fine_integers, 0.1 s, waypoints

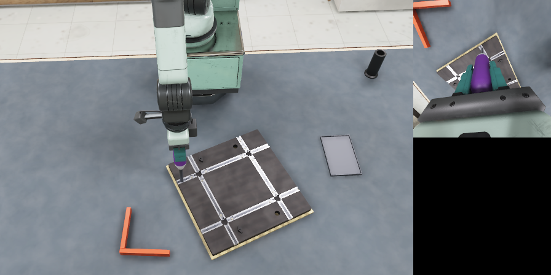R 401 -70 181, -1 0 -100, -100 -4 1, 34. Camera 1001 -31 1071, -58 3 -81, 5 100 0
40113,-7020,18119,22602,-21725,-50,3400

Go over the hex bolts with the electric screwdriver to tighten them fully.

40075,-6996,17786,22649,-21804,-12,2451
